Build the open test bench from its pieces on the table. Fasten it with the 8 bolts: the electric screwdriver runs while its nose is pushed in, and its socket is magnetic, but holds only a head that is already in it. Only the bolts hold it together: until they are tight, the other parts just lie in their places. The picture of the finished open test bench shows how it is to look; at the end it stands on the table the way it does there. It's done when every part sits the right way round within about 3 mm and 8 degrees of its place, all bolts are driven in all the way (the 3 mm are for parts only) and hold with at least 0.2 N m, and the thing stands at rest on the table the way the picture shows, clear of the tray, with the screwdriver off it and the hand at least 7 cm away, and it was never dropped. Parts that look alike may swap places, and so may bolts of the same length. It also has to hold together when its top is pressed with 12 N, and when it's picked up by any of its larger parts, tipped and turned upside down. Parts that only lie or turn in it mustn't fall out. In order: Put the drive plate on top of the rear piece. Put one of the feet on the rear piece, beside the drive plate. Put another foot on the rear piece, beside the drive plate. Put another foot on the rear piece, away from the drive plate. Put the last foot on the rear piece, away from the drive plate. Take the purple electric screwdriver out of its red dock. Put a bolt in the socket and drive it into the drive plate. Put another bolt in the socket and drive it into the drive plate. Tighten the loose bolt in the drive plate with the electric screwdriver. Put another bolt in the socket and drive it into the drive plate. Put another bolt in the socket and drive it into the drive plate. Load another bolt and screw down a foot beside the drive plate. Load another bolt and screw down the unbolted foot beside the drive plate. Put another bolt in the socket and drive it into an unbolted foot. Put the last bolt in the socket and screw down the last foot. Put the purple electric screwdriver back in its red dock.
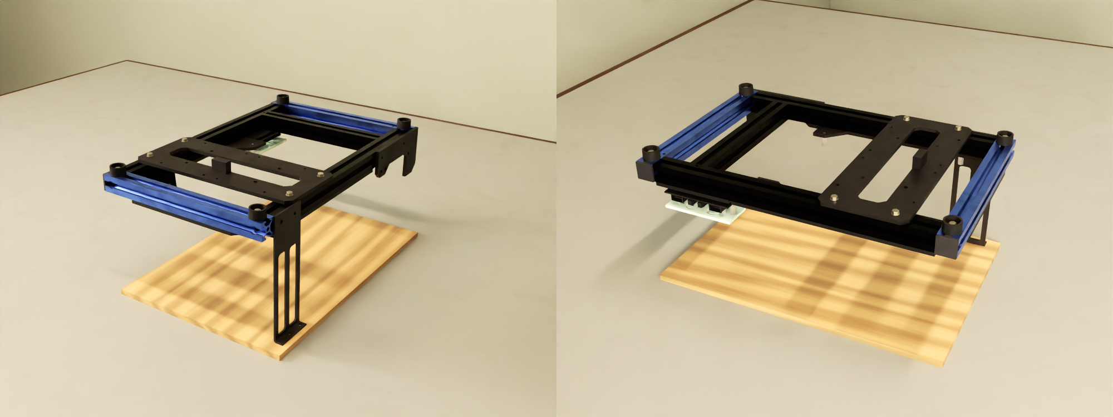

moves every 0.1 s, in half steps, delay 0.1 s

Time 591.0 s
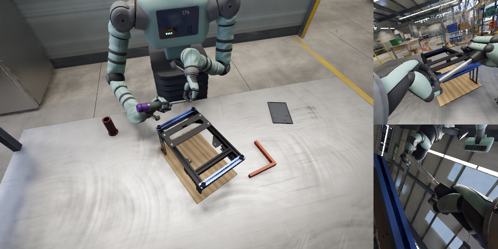C551 R477634375567486427529415544000t531555585i516528561m505527561e402651456 L496647401462580454444519580000t515466590i516455591m506463556e546657480

R503490505484494491500
R504488507482494492500
R503488505479492490500
R503488505479492488500
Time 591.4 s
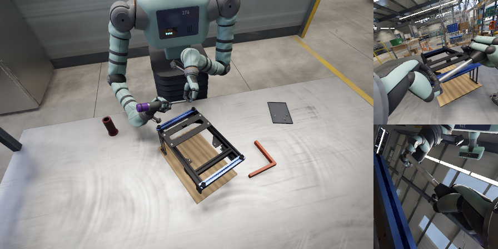C551 R477633376569474432522419554000t531555585i516528561m505527561e404652453 L496647401462580454444519580000t515466590i516455591m506463556e546657480

R503488505481492490500
R501492504
R498496498503502503500m499512485
R493498495514506509500
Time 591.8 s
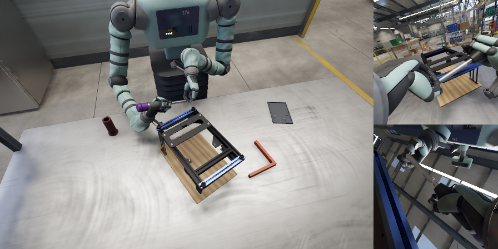C551 R477631376569460440513425565000t531555585i516528561m505527561e407651448 L496647401462580454444519580000t515466590i516455591m506463556e546657480

R490498494519506510500
R490496494514504509500
R493496495m500512485
R494490501
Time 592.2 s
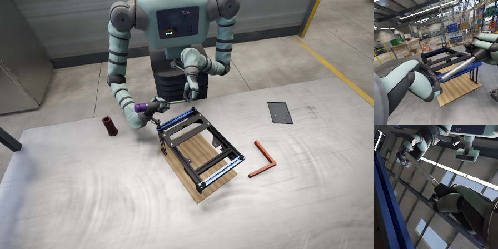C551 R475632375569471434520420556000t531555585i516528561m504527561e404651451 L496647401462580454444519580000t515465590i516455591m506463556e546657480

R494480510
R494474518
R504502499
R506512492
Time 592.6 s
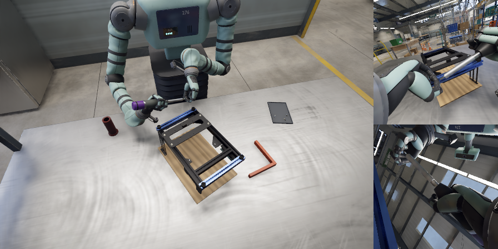C551 R474629376569472433521419555000t531555585i516528561m504527561e401651453 L496647401462580454444519580000t515465589i516456591m506463556e546657480

hold
hold
hold
hold
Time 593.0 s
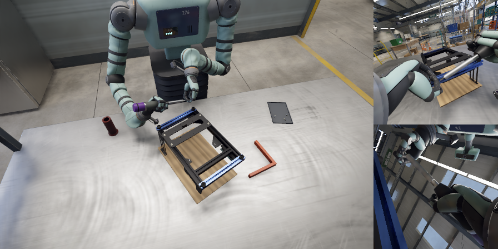C551 R474631375569472434520419556000t531555585i516528561m504527561e403651452 L496647401462580454444519580000t515465589i516456591m506463556e546657480

R499482513
R497464525
R496462528m501512485
R497472521
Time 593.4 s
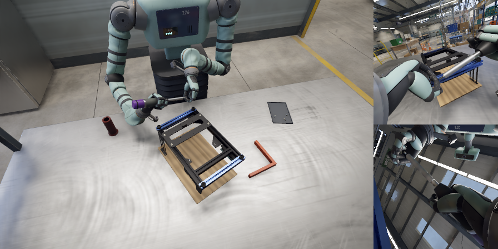C551 R474627377569472433521419555000t531555585i516528561m504527561e401651454 L496647401462580454444519580000t515465589i516456591m506463556e546657480

R499484513
R501492506
hold
Rm500512485
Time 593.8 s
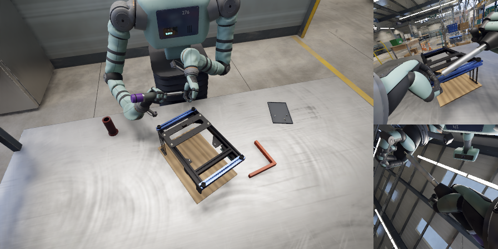C551 R473624380569472433521419555000t531555585i516528561m505527561e399650456 L496647401462580454444519580000t515465589i516456591m506463556e546657480

hold
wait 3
Rm499512485
hold
hold
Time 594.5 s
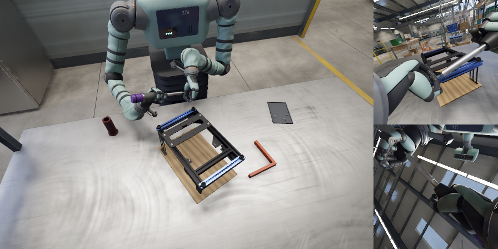C551 R473624380569472434520419556000t531555585i516528561m504527561e399651456 L496647401462580454444519580000t515465589i516456591m506463556e546657480

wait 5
Rm500512486
hold
hold
hold
hold
Rm501512486
hold
hold
hold
hold
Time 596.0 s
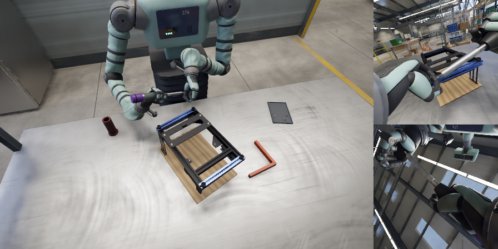C551 R473624380569472434520419556000t531555585i516528561m505527561e399651456 L496647401462580454444519580000t515465589i516456591m506463556e546657480

Ri502509485
Rm500512485
hold
hold
Rm499512485
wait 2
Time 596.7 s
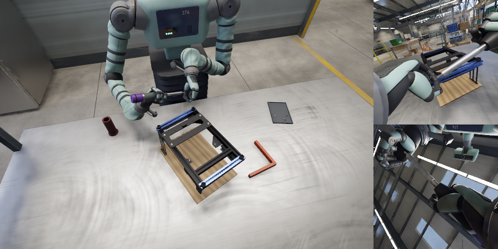C551 R473624380569472434520419556000t531555585i516528561m505527561e399651456 L496647401462580454444519580000t515465589i516456591m506463556e546657480

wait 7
Rm500512486
hold
hold
hold
hold
Rm501512485
hold
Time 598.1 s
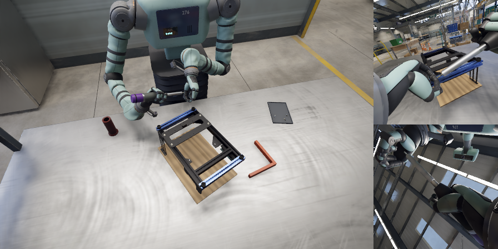C551 R473624380569472434520419556000t531555585i516528561m504527561e399651456 L496647401462580454444519580000t515465589i516456591m506463556e546657480

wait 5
Rm499512486
hold
hold
hold
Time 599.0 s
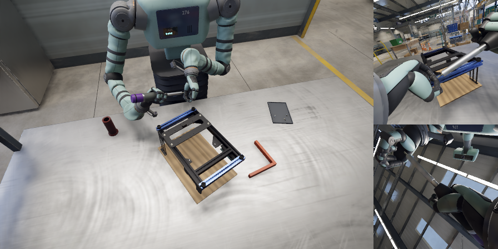C551 R473624380569472434520419556000t531555585i516529561m504527561e399651456 L496647401462580454444519580000t515465589i516456591m506463556e546657480

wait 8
Rm501512485 L505498503i500501500
R500494500 L517500504t500502500i500499500m500500502
R498494498 L534506507502498498500t499506501i499495501m500500504
R495492497499500504500 L558512510505496495500t499508501i499493501m500500504
R493488495497500507500 L576518512507494494500i499494501m500500504e550500524
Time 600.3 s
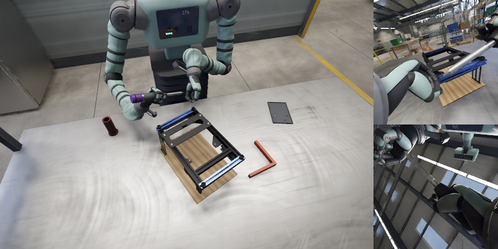C551 R473624379569472434520419556000t531555585i516529561m505527561e399650456 L498647401463581454444519580000t515466589i516455591m506463557e548657482

R494484493494500512500m500512485 L587520511505494495500m500500502
R495482489491500516500 L593522512505494493500m500500502
R499482486488498521500 L593522512506494492500e563490533
R501480485485498524500m499512485 L593522514506494492500
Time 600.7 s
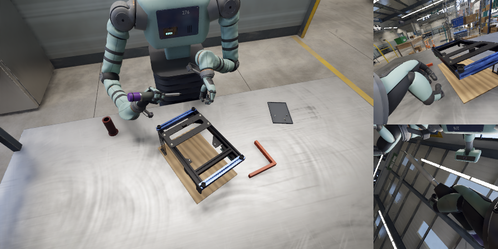C551 R471621377571474435526424559000t531555585i516529561m505527561e395648452 L518653403469584457441518579005t514473590i515448592m506463562e561656489

R500478484484498528500 L593522514506494492500e565482535
R502478483482498531500 L593522514507494494500
R505480485480498531500 L593522514507492494500e561472534
R507482484480498531500 L593520514506492492500
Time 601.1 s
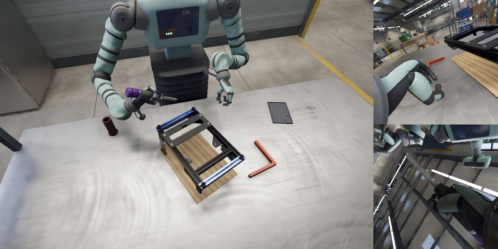C551 R471618373577481439539438568000t531555585i516528561m504527561e389640443 L539658406474588460439517577005t514473590i515448592m506463563e576652497

R507482484482498531500 L593522514508494492500
R505482485482498531500 L591524514508494492500e555462533
R505486485482498531500 L591522514506494492500
R505488485482498531500 L593522514507494494500
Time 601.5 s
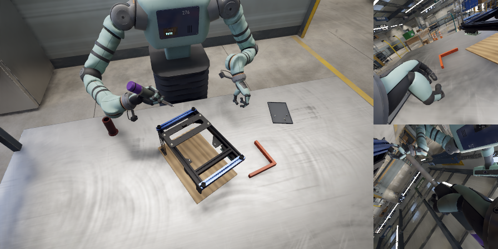C551 R473614369581490442550459577000t531555585i516528561m504527561e384630434 L560664409481591464436516575005t514473590i515448592m506463563e589644505

R505488485481498533500 L593522512507492494500e544460523
R505488485481498533500 L592522510506492492500
R505488485482498531500m501512486 L593522512506494492500
R503490485482498531500 L591520512507494494500
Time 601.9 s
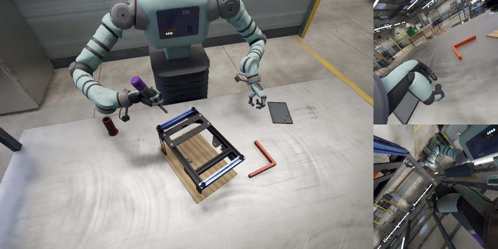C551 R474612365583501444555484582000t531555585i516529561m504527561e380619426 L581670411487594468433515573005t514473590i515448592m506463563e599635510

R503494487484498530500 L591522512507494494500e529464510
R503496487486498528500 L591522512506494492500
R502500489487498523500 L593520512506494492500
R501502494490498519500 L593520512507494494500
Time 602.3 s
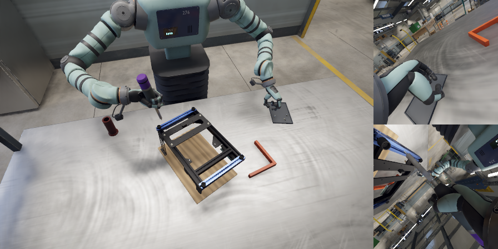C551 R475611361582511444555506583000t531555585i516529561m505527561e380608420 L601675413492596473431514571005t514473590i515448592m506463563e605627513

R501502496493500514500m499512485 L587518513507494494500e521472493
R500504498496500509500 L578516511507494494500
R500504502 L557512508505494495500
R498504502 L534506505
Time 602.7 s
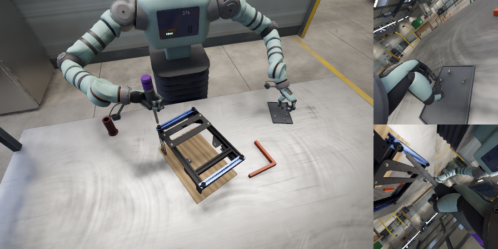C551 R476613360581516444554517583000t531555585i516529561m504527561e380605418 L621680415497598478428513568005t514473590i515448592m506463563e609621513

L515502505
Rt498503498
L498496502
Rm500512485
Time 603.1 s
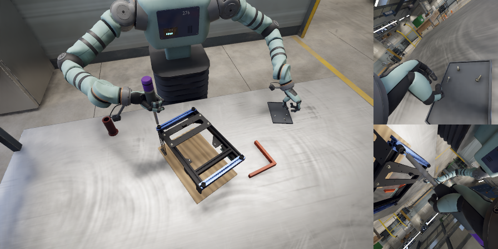C551 R476614360581516444553517583000t531555585i516529561m504527561e380605418 L626681416499598479427514567005t514473590i515448592m506463563e610621512

hold
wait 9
Rt498504498m501512485
hold
hold
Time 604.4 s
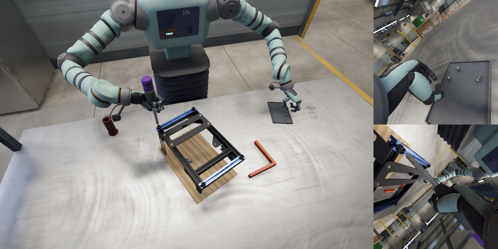C551 R476614360581516444553517583000t531555585i516529561m505527561e380605418 L626681416499598479427514567005t514473590i515448592m506463563e610621512

Rm500512485
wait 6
Rm499512485
hold
hold
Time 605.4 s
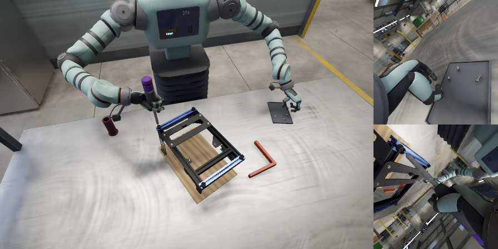C551 R476614360581516444553517583000t531555585i516529561m505527561e380605418 L626681416499598479427514567005t514473590i515448592m506463563e610621512

hold
hold
hold
Rm500512485
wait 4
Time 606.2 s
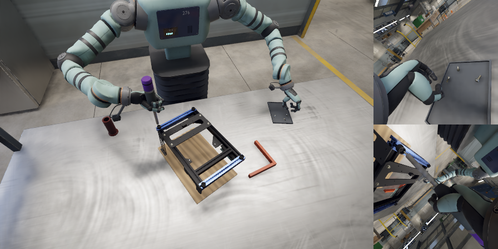C551 R476614360581516444553517583000t531555585i516529561m504527561e380605418 L626681416499598479427514567005t514473590i515448592m506463563e610621512

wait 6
Rt498503499
Ri501509485
Rm501512485
hold
hold
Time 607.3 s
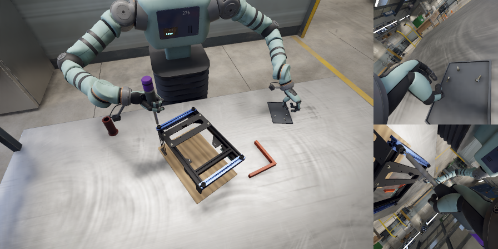C551 R476614360581516444553517583000t531555586i516529561m505527561e380605418 L626681416499598479427514567005t514473590i515448592m506463563e610621512

Rt498504498m500512485
Ri502509485
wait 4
R500496502t498504497
R502500502
R502504502
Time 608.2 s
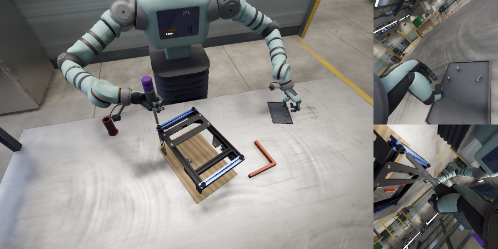C551 R476614360581516444553517583000t531555586i516529561m505527561e380605418 L626681416499598479427514567005t514473590i515448592m506463563e610621512

R500506502
R500506502m499512485
R500504502
R498502502
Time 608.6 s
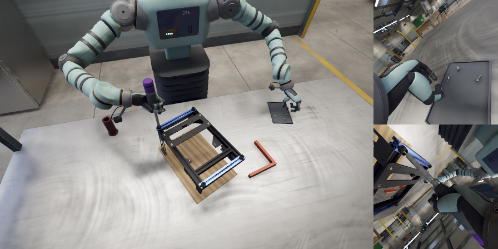C551 R477616359581516444553517583000t531555585i516529561m505527561e381606418 L626681416499598479427514567005t514473590i515448592m506463563e610621512

R498500502
R498500502
R498502502
hold
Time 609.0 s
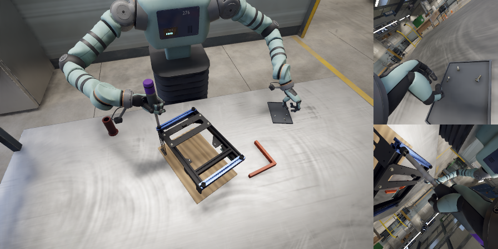C551 R477617359581516444553517583000t531555585i516529561m504527561e381606418 L626681416499598479427514567005t514473590i515448592m506463563e610621512

Rt498503499
Rm501512485
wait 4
Rt497503498
hold
hold
hold
R498496502
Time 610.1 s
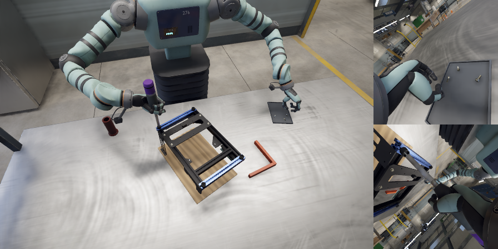C551 R477617359581517444553517583000t530555585i516529561m505527561e381606418 L626681416499598479427514567005t514473590i515448592m506463563e610621512

R498494502m500512485
R499492504
hold
R497494505
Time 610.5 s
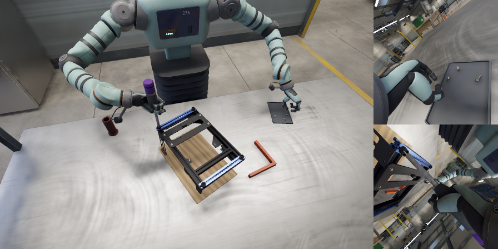C551 R477616360581516444553517583000t530555585i516529561m505527561e381606418 L626681416499598479427514567005t514473590i515448592m506463563e610621512

Ri503509485 L500496502
R498498502
R498500502
R498502502t498504498
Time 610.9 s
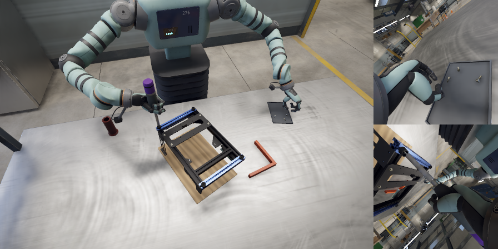C551 R476617360581516444553517583000t530555585i517529561m505527561e381606418 L626681416499598479427514567005t514473590i515448592m506463563e610621512

R498502502i502509485
hold
hold
hold
hold
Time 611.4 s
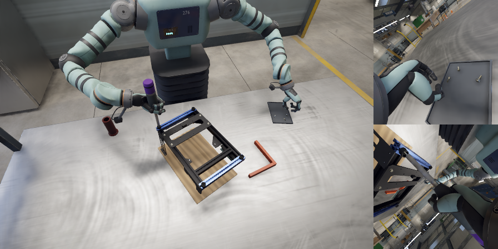C551 R476617360581517444553517583000t531555585i516528561m505527561e381606418 L626681416499598479427514567005t514473590i515448592m506463563e610621512

Rt498504498
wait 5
R498498502
R498496502
R498494500
R500492500m499512486
hold
hold
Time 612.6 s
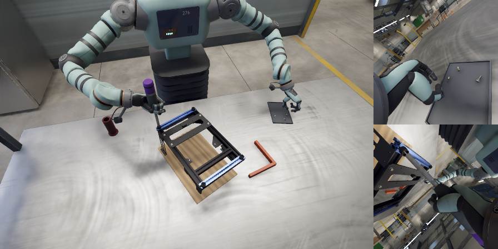C551 R477616359581516444553517583000t531555586i516529561m505527561e381606418 L626681416499598479427514567005t514473590i515448592m506463563e610621512

R499496504
R498500502t498504497
R498502502
R498502502m500512485
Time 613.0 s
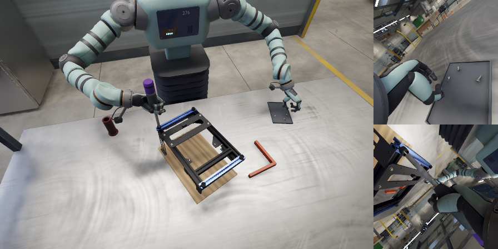C551 R477617359581516444553517583000t531555585i516529561m504527561e381606418 L626681416499598479427514567005t514473590i515448592m506463563e610621512

R498500502
hold
Ri501509485
hold
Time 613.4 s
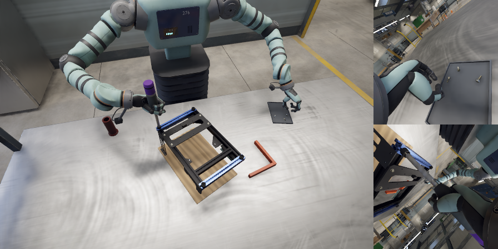C551 R477617359581516444553517583000t531555585i516529561m504527561e381607418 L626681416499598479427514567005t514473590i515448592m506463563e610621512

Rt498503499
Rm501512485
hold
hold
Ri502509485
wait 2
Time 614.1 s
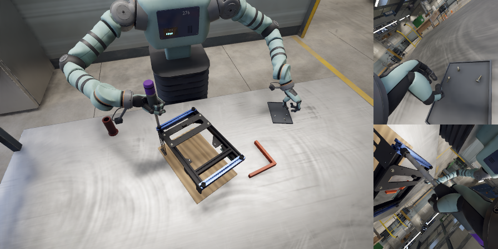C551 R477617360581516444553517583000t531555585i516529561m505527561e381607418 L626681416499598479427514567005t514473590i515448592m506463563e610621512

Rm500512485
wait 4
Rm499512485
hold
hold
R498494502
R498496502
R498498502
R498500502m500512485
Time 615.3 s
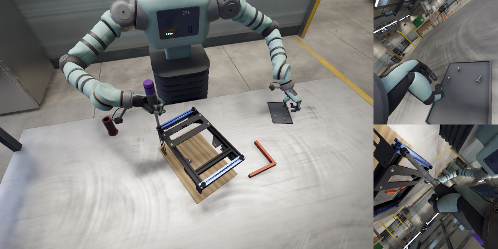C551 R477617360581516444553517583000t531555585i516529561m504527561e381607418 L626681416499598479427514567005t514473590i515448592m506463563e610621512

hold
R498500502
hold
R498498502
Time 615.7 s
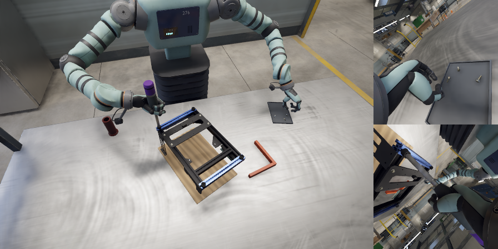C551 R477618359581516444553517583000t531555585i516529561m504527561e381607418 L626681416499598479427514567005t514473590i515448592m506463563e610621512

R498498502
Rt497504498
R498498502
Rm501512485
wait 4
Rm500512485
hold
Rt498504498
Ri503509485
hold
hold
hold
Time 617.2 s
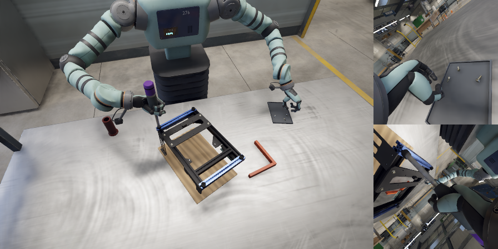C551 R477618360581517444553517583000t531555586i517529561m505527561e381607418 L626681416499598479427514567005t514473590i515448592m506463563e610621512

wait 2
R498500502i502509485
R498504502t498504497
R498504502
R500504502m499512485
R500504500
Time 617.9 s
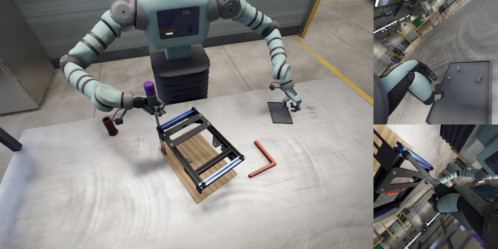C551 R477619360581517444553517583000t531555585i516528561m505527561e381607418 L626681416499598479427514567005t514473590i515448592m506463563e610621512

R498504500
hold
hold
R498502500
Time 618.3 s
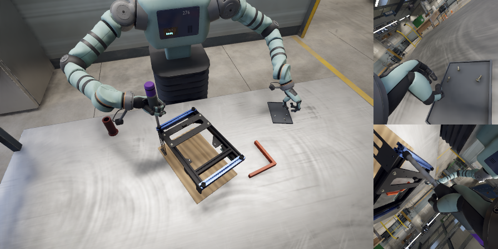C551 R477619360581517444553517583000t531555585i516528561m504527561e381607418 L626681416499598479427514567005t514473590i515448592m506463563e610621512

Rt498503499m501512485
R498504500
hold
R498502502
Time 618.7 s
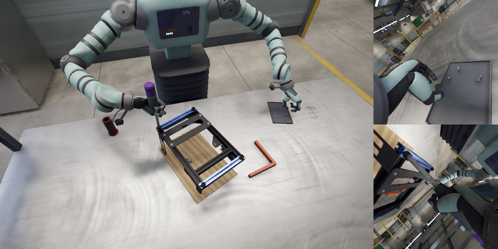C551 R477620359581517444553517583000t531555585i516528561m505527561e381607418 L626681416499598479427514567005t514473590i515448592m506463563e610621512

hold
hold
hold
Rm500512486
